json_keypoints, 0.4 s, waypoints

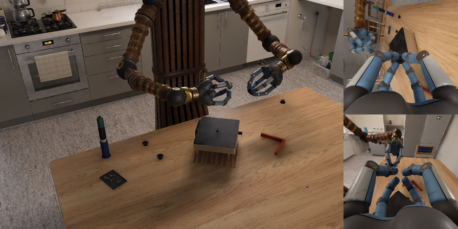R 700 -134 1089, -3 99 -12, 74 -6 -67, 23, tips 0 -24 172, 19 0 169, 0 19 169, -19 0 169. L 641 59 1008, -2 -88 -47, -89 24 -40, 18, tips 0 18 179, 19 0 179, 0 -20 179, -18 0 179. Base. Camera 1919 -975 1832, -78 35 -51, 43 90 -4
{"right": {"points": [703.5, -253.3, 1103.4, 683.7, -133.0, 1103.1, 715.5, -135.5, 1074.6], "thumb": [0.0, -23.7, 172.0], "index": [18.7, -0.1, 169.2], "middle": [0.0, 18.6, 169.2], "ring": [-18.6, -0.1, 169.2]}, "left": {"points": [644.2, 165.4, 1064.5, 624.5, 64.0, 1000.5, 658.3, 55.0, 1015.8], "thumb": [0.0, 18.2, 178.7], "index": [19.5, 0.0, 178.7], "middle": [-0.1, -19.7, 178.8], "ring": [-18.3, 0.0, 179.2]}, "base": [0.0, 0.0, 0.000]}

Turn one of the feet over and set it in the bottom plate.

{"right": {"points": [706.7, -222.5, 1090.4, 681.5, -102.6, 1115.2, 730.9, -102.4, 1065.5], "thumb": [0.0, -35.1, 178.8], "index": [35.2, -0.1, 178.4], "middle": [0.0, 35.0, 178.7], "ring": [-35.1, -0.1, 178.4]}, "left": {"points": [678.6, 122.4, 1079.1, 662.6, 6.5, 1049.9, 685.7, 4.6, 1054.8], "thumb": [0.0, 11.7, 175.5], "index": [10.0, 0.0, 173.6], "middle": [-0.1, -9.6, 173.7], "ring": [-6.3, 0.0, 172.9]}}
